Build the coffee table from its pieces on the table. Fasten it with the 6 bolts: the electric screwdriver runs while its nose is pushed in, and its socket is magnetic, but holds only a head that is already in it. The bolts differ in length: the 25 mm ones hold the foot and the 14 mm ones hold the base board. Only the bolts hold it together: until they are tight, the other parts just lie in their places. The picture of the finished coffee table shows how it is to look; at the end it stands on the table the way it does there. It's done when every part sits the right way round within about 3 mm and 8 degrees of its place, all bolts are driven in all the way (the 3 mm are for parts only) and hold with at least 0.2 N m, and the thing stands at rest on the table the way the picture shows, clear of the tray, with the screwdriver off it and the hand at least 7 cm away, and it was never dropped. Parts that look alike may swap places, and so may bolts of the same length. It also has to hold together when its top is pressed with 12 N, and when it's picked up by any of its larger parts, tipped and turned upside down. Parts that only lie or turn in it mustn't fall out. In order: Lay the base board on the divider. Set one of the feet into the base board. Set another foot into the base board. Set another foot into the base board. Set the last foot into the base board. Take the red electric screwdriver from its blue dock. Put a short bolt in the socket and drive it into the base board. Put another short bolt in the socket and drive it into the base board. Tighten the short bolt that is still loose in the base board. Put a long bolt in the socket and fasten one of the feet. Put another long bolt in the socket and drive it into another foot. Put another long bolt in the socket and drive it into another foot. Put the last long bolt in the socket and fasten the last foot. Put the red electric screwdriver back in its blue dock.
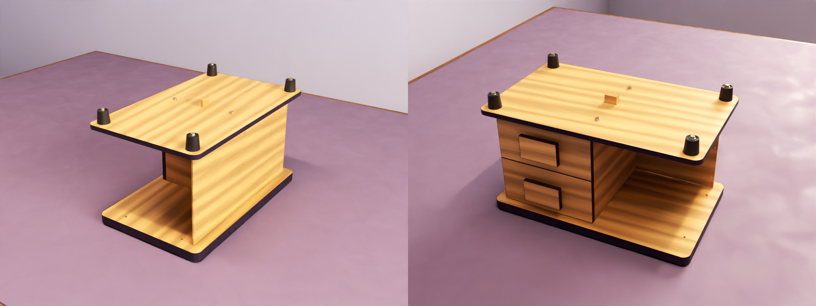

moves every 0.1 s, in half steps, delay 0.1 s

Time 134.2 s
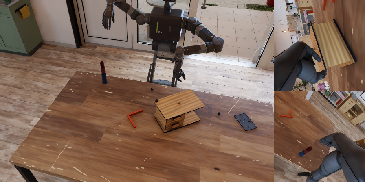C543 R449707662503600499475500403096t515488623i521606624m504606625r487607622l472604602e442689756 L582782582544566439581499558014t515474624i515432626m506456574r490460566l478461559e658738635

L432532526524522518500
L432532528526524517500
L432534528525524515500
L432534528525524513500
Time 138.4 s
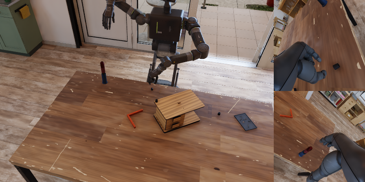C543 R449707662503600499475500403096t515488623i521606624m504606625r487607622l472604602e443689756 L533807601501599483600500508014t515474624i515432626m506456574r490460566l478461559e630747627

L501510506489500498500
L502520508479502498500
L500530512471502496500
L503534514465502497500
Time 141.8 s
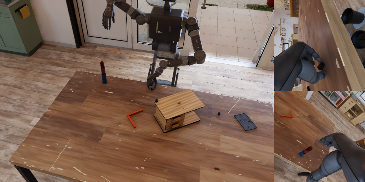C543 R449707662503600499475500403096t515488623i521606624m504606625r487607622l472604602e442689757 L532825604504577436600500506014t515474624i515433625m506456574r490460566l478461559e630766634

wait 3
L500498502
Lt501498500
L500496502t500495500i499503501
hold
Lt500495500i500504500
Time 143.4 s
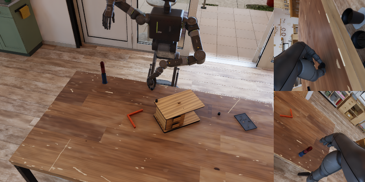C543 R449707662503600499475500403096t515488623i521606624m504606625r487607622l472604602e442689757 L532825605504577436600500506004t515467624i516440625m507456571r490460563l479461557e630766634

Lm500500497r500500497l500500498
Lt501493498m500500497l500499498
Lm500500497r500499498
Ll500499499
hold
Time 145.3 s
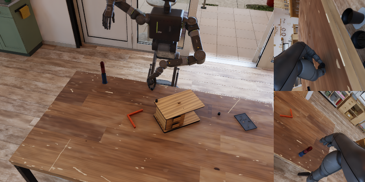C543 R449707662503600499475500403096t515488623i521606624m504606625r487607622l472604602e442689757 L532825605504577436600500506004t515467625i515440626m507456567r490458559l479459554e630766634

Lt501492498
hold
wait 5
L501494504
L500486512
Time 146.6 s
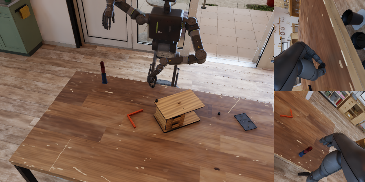C543 R449707662503600499475500403096t515488623i521606624m504606625r487607622l472604602e442689756 L535818610506580440600499510004t515467625i515440626m507456567r490458559l479459554e633763633

L558442513530478506500
L559446509532476506500e548460497
L558446503532476508500
L557446499530476508500
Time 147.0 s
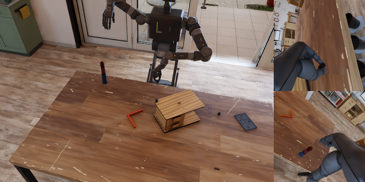C543 R449707662503600499475500403096t515488623i521606624m504606625r487607622l472604602e442689756 L548805613511592463596500528004t515467625i515440626m507456567r490458559l479459554e644755633

L558448493531476510500
L557452489531476512500
L556454483529476513500
L553458481527476513500
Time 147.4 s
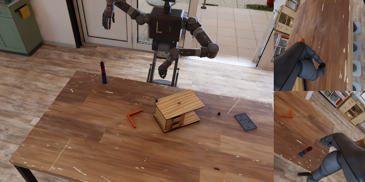C543 R449707662503600499475500403096t515488623i521606624m504606625r487607622l472604602e442689756 L558796613508598482591500542004t515467625i515440626m507456567r490458559l479459554e656749636

L552462475527476515500
L551464471528476517500
L551466467526478519500
L552468463526476519500
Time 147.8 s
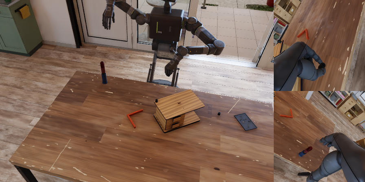C543 R449707662503600499475500403096t515488623i521606624m504606625r487607622l472604602e442689756 L568789608498600502582500557004t515467625i515440626m507456567r490458559l479459554e665745641

L551470459524476520500e538482525
L550474455522476520500
L549476451523476522500
L547480448521476522500
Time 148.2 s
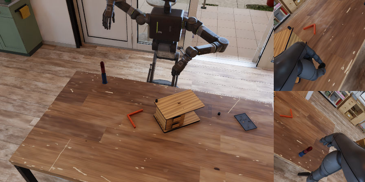C543 R449707662503600499475500403096t515488623i521606624m504606625r487607622l472604602e442689757 L579782599479596520569500572004t515467625i515440626m507456567r490458559l479459554e672743646

L546480444519478525500
L548484442519478525500
L545488438517476525500
L544488434517476525500
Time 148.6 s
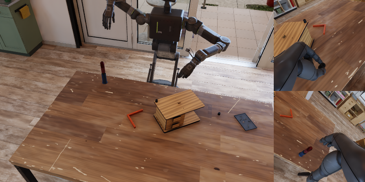C543 R449707662503600499475500403096t515488623i521606624m504606625r487607622l472604602e442689757 L587778587459587527556501583004t515467625i515440626m507456567r490458559l479459554e675744648

L542492433516476527500
L540492427514476528500
L540496423514476528500
L539496419512476528500
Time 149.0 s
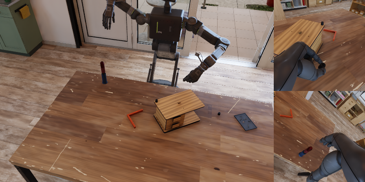C543 R449707662503600499475500403096t515488623i521606624m504606625r487607622l472604602e442689757 L594776574441575528543501590004t515467625i515440626m507456567r490458559l479459554e672747647

L535502420510476529500
L533506420507478527500e460516473
L524514438506484519500
L510520469502490510500
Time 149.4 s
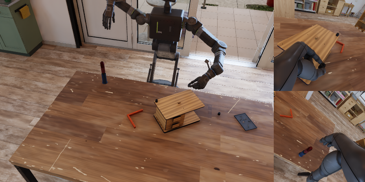C543 R449707662502600499475500403096t515488623i521606624m504606625r487607622l472604602e442689757 L600777556423560523529501596004t515467625i515440626m507456567r490458559l479459554e665751642

L500522492
hold
L502498502500500500500
L502498502
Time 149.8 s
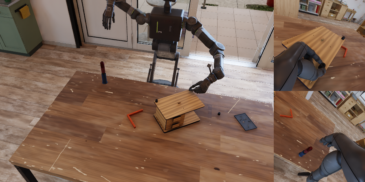C543 R449707662503600499475500403096t515488623i521606624m504606625r487607622l472604602e442689757 L601780554421558521526501597004t515467625i515440626m507456567r490458559l479459554e663753642

hold
hold
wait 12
L498500502
L496506503
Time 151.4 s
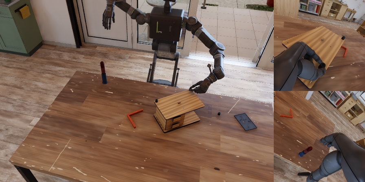C543 R449707662503600499475500403096t515488623i521606624m504606625r487607622l472604602e442689757 L601780554421558521526501597004t515467625i515440626m507456567r490458559l479459554e663753642

L498510502
L498508500
L500506500t500496499i500504499
Lt500499500i500501500
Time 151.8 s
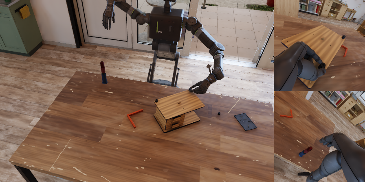C543 R449707662503600499475500403096t515488623i521606624m504606625r487607622l472604602e442689757 L600782554421558521526501597004t515467625i515440626m507456567r490458559l479459554e663754642

Lt500501500i500499500
Lt500502500i500499500
Lt500505500i499495500m500500503r500501502l500501502
Lt500507500i500492500m500500505r500501504l500501504
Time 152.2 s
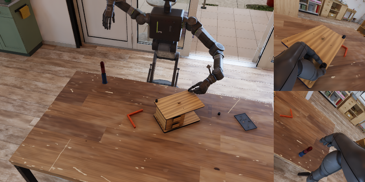C543 R449707662503600499475500403096t515488623i521606624m504606625r487607622l472604602e442689757 L600782554421558521526501597007t515469625i515438626m507456567r490458559l479460554e663754642

Li500494499m500500506r500501505l500501504
Lr500501504l500501503
Lm500500503r500501503
Ll500500501
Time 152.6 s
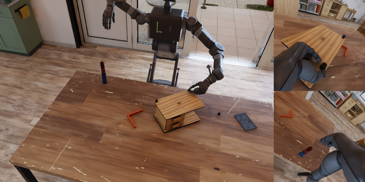C543 R449707662503600499475500403096t515488623i521606624m504606625r487607622l472604602e442689757 L600782554421558521526501597015t515475625i515432625m507456574r490460566l479461559e663754642

Ll500500501
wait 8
L504494499
L510490498
L520482496
L531474494
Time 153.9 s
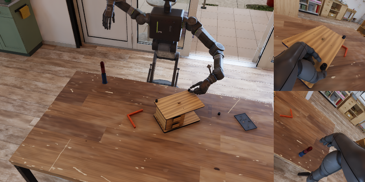C543 R449707662503600499475500403096t515488623i521606624m504606625r487607622l472604602e442689757 L602781554421558521526501597015t515475625i515432625m507456574r490460566l479461559e663753642

L541468490
L547466489
L541470490
L529478494
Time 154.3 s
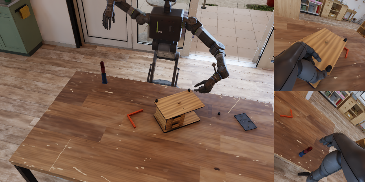C543 R449707662503600499475500403096t515488623i521606624m504606625r487607622l472604602e442689757 L610775552421557521526501597015t515475625i515432625m507456574r490460566l479461559e663749641

L516490497
L506494499
hold
L500498502
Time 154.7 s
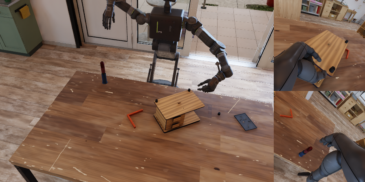C543 R449707662503600499475500403096t515488623i521606624m504606625r487607622l472604602e442689757 L613773551421558521526501597015t515475625i515432625m507456574r490460566l479461559e663749640

hold
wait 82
L504500501500498500500
L512506500499494496500
L526516499498486492500
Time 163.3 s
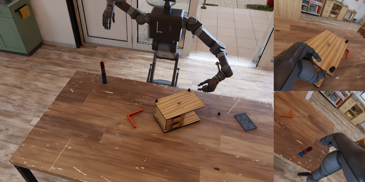C543 R449707662503600499475500403096t515488623i521606624m504606625r487607622l472604602e442689757 L614774551421558520524501597015t515475625i515432625m507456574r490460566l479461559e664749641

L542526498498476488500
L553536498497470486500
L556538497499468484500e546492538
L558538495499466484500
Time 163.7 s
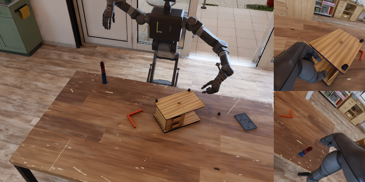C543 R449707662503600499475500403096t515488623i521606624m504606625r487607622l472604602e442689757 L624781549425566504505500600015t515475625i515432625m507456574r490460566l479461559e673749648

L558538495501466484500
L558540497501466484500
L557538499503468483500
L558538497503466483500
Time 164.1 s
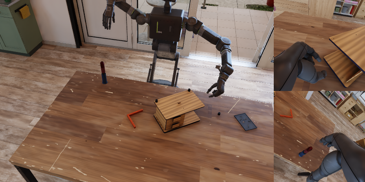C543 R449707662503600499475500403096t515488623i521606624m504606625r487607622l472604602e442689757 L637790548435575487481500598015t515475625i515432625m507456574r490460566l479461559e679746653

L556538493505466483500
L556540493505468485500
L555540491507466484500
L555542491507466484500
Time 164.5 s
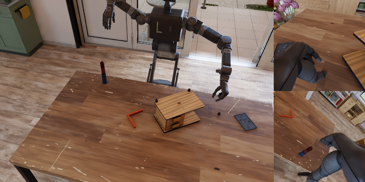C543 R449707662502600499475500403096t515488623i521606624m504606625r487607622l472604602e442689757 L649799545448582476458500591015t515475625i515432625m507456574r490460566l479461559e680745654

L553540489507466486500
L553540491509466486500
L551536492509468486500e482504481
L548532495510472488500
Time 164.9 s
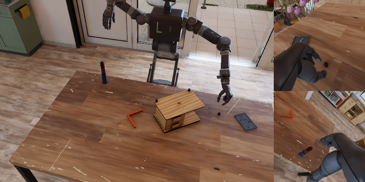C543 R449707662502600499475500403096t515488623i521606624m504606625r487607622l472604602e442689757 L661808543463588471438500578015t515475625i515432625m507456574r490460566l479461559e677746651

L536522495507478493500
L520514498505486495500
L508506500
hold
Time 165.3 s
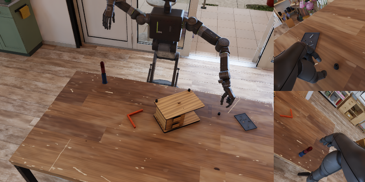C543 R449707662502600499475500403096t515488623i521606624m504606625r487607622l472604602e442689757 L666811542470591470430500571015t515475625i515432625m507456574r490460566l479461559e675747649

hold
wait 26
L495504497
L488512492
L478524482
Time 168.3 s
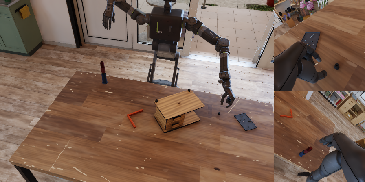C543 R450707662502600499475500403096t515488623i521606624m504606625r487607622l472604602e442689757 L665813542470591470430500571015t515475625i515432625m507456574r490460566l479461559e674748648

L468538474
L466542470
L470536473
L479526478
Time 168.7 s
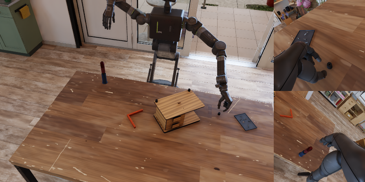C543 R449707662502600499475500403096t515488623i521606624m504606625r487607622l472604602e442689757 L660820537470591471430500571015t515475625i515432625m507456574r490460566l479461559e664753642

L485520485
L490512492
L495504497
hold
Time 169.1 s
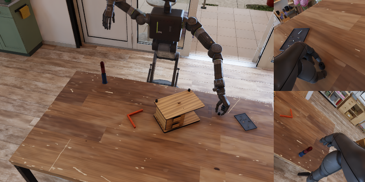C543 R449707662503600499475500403096t515488623i521606624m504606625r487607622l472604602e442689757 L656824534470591471430500571015t515475625i515432625m507456574r490460566l479461559e659756640

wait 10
Lt500497499i500499500
Lt500493499i500504500
Li500504500
hold
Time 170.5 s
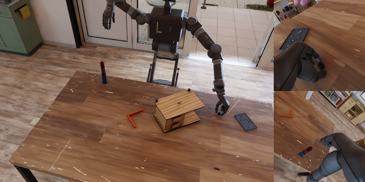C543 R449707662503600499475500403096t515488623i521606624m504606625r487607622l472604602e442689757 L657824534470591470430500571008t515469624i515435625m507456574r490460566l479461559e659755640

Lt500497500i500504500
Li500504500
Lt499497500i500504500
Lt499500500i500501500
